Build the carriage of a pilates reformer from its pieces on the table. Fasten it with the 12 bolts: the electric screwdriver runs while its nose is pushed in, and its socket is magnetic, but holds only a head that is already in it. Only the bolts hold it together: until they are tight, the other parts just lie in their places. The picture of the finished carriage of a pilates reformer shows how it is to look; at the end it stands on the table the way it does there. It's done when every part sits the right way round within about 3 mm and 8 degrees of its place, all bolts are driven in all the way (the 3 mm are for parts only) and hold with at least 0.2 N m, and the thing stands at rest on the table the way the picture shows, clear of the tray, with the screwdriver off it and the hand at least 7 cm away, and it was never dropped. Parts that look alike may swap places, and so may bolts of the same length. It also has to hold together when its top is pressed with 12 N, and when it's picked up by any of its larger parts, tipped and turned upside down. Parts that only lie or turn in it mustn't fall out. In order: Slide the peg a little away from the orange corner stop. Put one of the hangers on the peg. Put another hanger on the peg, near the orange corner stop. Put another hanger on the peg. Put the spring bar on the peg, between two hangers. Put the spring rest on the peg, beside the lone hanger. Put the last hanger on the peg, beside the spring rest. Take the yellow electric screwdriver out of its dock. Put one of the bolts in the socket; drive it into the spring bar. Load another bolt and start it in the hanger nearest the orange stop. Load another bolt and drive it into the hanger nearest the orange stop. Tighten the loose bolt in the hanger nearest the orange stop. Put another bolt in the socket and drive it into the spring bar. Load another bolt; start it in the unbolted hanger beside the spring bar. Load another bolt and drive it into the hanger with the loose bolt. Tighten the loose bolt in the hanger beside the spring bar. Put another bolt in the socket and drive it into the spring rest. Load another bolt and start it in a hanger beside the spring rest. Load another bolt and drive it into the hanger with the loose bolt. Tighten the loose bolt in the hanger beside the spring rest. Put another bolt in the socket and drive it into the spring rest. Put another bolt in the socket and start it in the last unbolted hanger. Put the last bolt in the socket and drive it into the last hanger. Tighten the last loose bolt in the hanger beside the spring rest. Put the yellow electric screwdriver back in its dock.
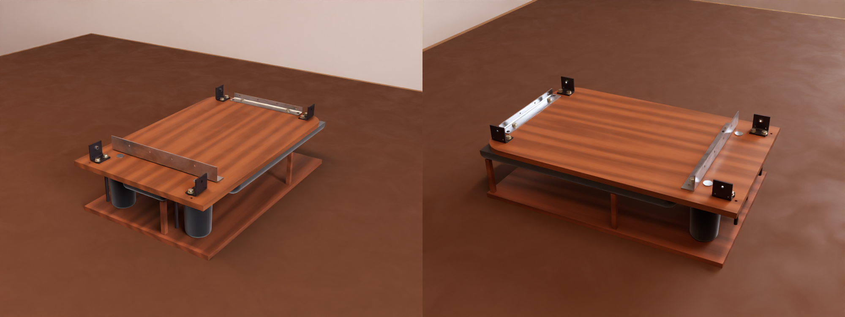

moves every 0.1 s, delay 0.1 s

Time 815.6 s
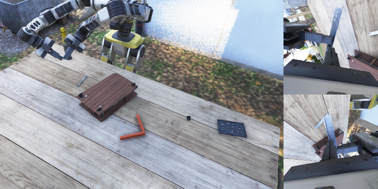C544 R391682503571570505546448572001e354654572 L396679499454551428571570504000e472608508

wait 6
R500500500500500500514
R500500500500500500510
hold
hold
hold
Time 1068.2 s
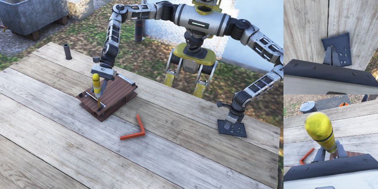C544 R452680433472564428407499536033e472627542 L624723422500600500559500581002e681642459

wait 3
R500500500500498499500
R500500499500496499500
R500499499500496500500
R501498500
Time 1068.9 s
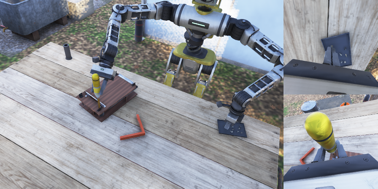C544 R452680433475564427405500532033e471627542 L624723422500600500559500581002e681642459

R500497500
hold
R500496500
hold
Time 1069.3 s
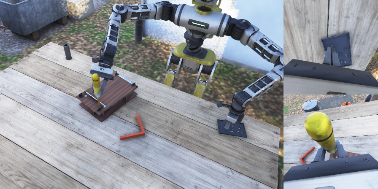C544 R452680433476564427405500531033e471627542 L624723422500600500559500581002e681642459

R501495500
hold
R501496500
L500500500
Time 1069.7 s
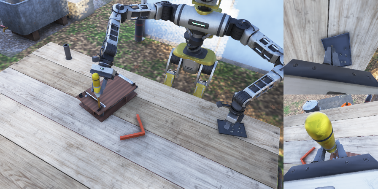C544 R452679433476564427405500531033e471627543 L624723422500600500559500581002e681642459

hold
hold
hold
hold
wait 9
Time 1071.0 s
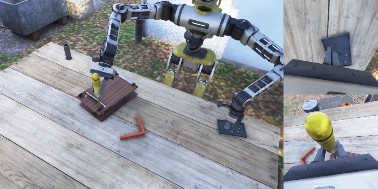C544 R452679433476564427405500531033e471627542 L624723422500600500559500581002e681642459

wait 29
L499500500
R500494501 L492497503500497503500
R500488501 L481493507500494506500
R500484500 L469490511500492510500
R501483500 L460487514500489514500
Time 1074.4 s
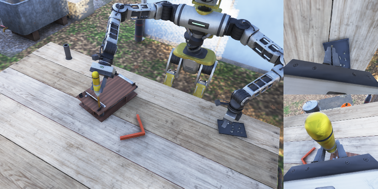C544 R452675433476564427405500531033e471626543 L616720424491600499552505585002e680642458

R508487501499498498500 L456486517501487516500
R518492503499496496500 L456487519502487516500e497500498
R531494504498495494500 L455487519503488516500
R544493505498493492500e497495510 L455485518503488516500
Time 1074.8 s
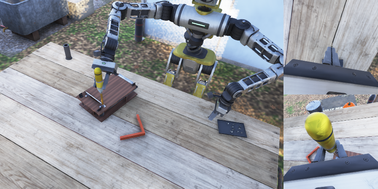C544 R460671434483564425404505527033e470625546 L596714432468595498532513594002e679642458

R551491506498492491500 L455485518504488516500
R552491506498491491500 L454487519505489516500
R550493506498491491500 L453487519505489516500
R548492508498492491500 L454485520506489517500
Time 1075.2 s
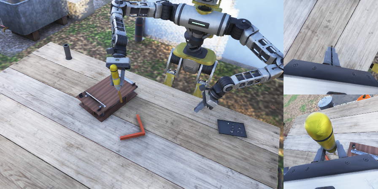C544 R482668436501563422403519514033e469624550 L576708439447585496512512599002e674646456

R549490508498492490500e499497504 L455483521507489517500
R549490508498491490500 L456483520507490516500
R550491508498491491500 L463486516506492513500
R550492508498492491500 L474491511505494510500
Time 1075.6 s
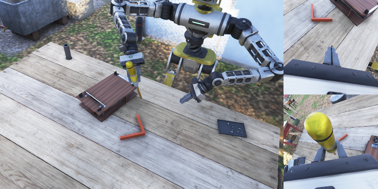C544 R503664440520559422406533501033e469623551 L557701448430571495496503600002e667651454

R550491508498492491500e502499496 L486494505503497506500
R550491509499491491500 L494496501e497502498
R548494508499491491500
R545497507499492492500 L500499500500500500500
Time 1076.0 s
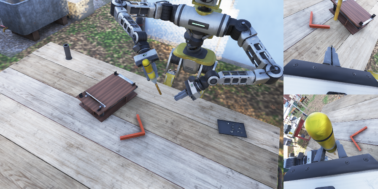C544 R525660444537554424412545488033e470623548 L553699449426567495493500600002e665653454

R533507506499495494500 L501501500
R519512502
R509513501500500500500
R505510501
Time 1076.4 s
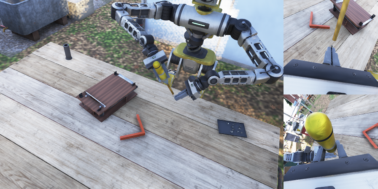C544 R535665445543551426415550485033e471626545 L553699449426567495493500600002e666653454

R503507501 L500500500
R502504500
R501501500
hold
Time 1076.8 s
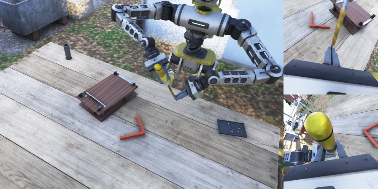C544 R536667445543552426414550485033e471628544 L553699449426567495493500600002e666653454

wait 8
R500499500
hold
hold
hold
hold
L500498501
L499496501
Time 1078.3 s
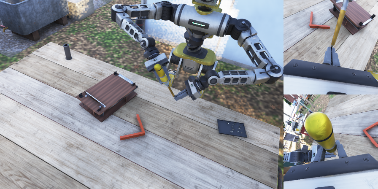C544 R536667445543552426414549485033e471628544 L553699449426567495493500600002e666653454

L499495501
L499496501
L499498500
L498498500
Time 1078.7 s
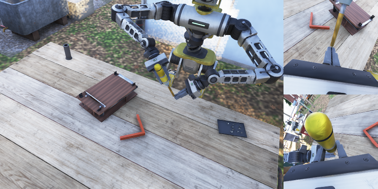C544 R536667445543552426414549485033e471628544 L553698449426567495493500600002e665653454

L498497500
L497496500
L496495499
L495493499
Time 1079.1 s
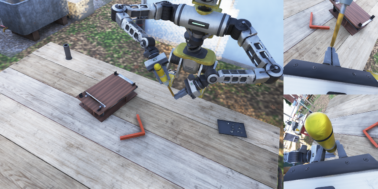C544 R536667445543551426414549485033e471628544 L552697449427568495493500600002e664653453

L495492500
L495491501
L495492500
L496494500
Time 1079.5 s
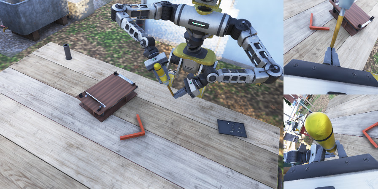C544 R535667445543552426414549485033e471627544 L551696449427568495493500600002e663652453

hold
hold
L498497500
L500499501
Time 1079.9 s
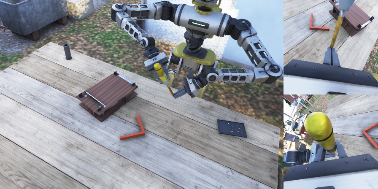C544 R535667445543551426414549485033e471627544 L551696449427568495493500600002e663652453

L501501501
L502502500
L502501500
L501500500
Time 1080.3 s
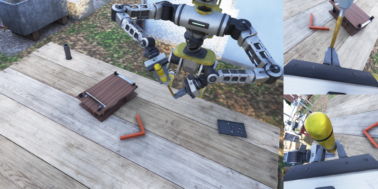C544 R536667445543551426414549485033e471628544 L552697449426567495493500600001e664653453

hold
hold
hold
hold
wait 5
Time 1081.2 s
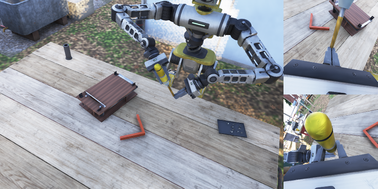C544 R536667445543552426414550485033e471628544 L552697449426567495493500600001e665653453

hold
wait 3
L500500500500500501514
L500500500500500501508
hold
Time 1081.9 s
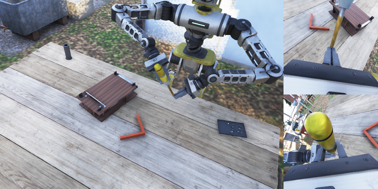C544 R536667445543552426414550485033e471628544 L552697449425566495493500600010e665653453

hold
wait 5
L502499500
L504496500
L505494500
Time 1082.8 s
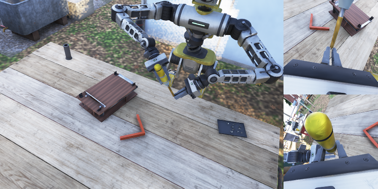C544 R536667445543552426414550485033e471628544 L553696449426567495493500600008e666652454

L505493501
R491500499500501501500 L509497499504496498500
R480500497500503503500 L513501497510490496500
R465499494501506506500 L521505494518482494500
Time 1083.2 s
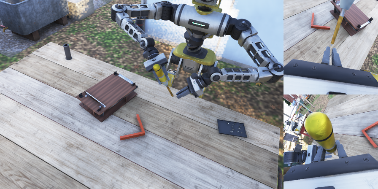C544 R532668445541553425413548487033e470627545 L557695448428569494486493599008e668651454

R453499491501508508500 L529507492524476493500e516493505
R447499490501509509500 L533508491526472492500
R446500491502510509500e499492506 L534510490525470491500
R447499491502510509500 L534510489524469491500
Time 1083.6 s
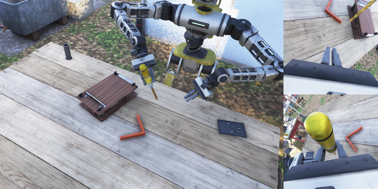C544 R510668440523559422407536500033e470625549 L570699444439579495446463576008e676649457

R448498490501509510500 L534509489523468491500
R448498490501509510500 L534508490522467491500
R447497491502510509500 L534508491520467490500
R447496492502510509500e502494495 L534508491519466490500
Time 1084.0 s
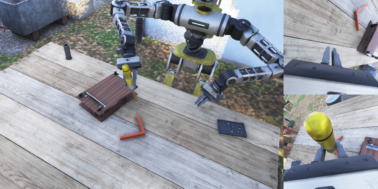C544 R487668436503563422404523514033e470623548 L586702440452588496415455526008e682647460

R447496491502509509500 L534508490518465491500
R448498491502509510500 L535508489516464491500
R451499492502509509500 L534508489515464490500
R452501494502509509500 L533509489513463490500e505494503
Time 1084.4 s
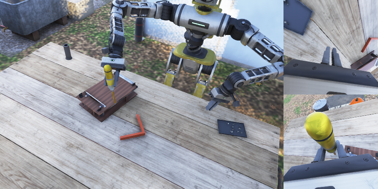C544 R464667432484564425404509528033e471622544 L601706436467594497411468467008e686645463

R454505496501508508500 L533510490511463490500
R468510497501506506500 L534510490510463490500
R486515499 L534509491509462490500
R498515499 L536508491507461490500
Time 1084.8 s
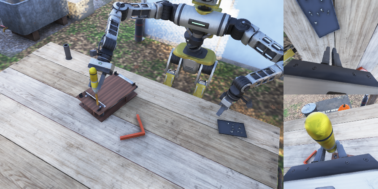C544 R450671430472564428407500536033e472624540 L616710432483599498442488420008e689643465

R501512500e501502498 L536507492506461490500
R501507501 L533508492504463490500e504497503
R501503501 L529510492503465491500
L520516494501475493500
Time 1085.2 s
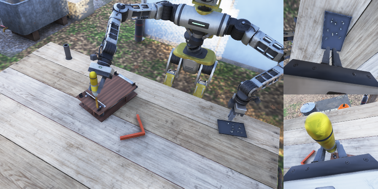C544 R450675430472564428407500536033e473624540 L630714428498600500494499400008e691642466

L510524497
R500499500 L503523499
L502518500
L500511500
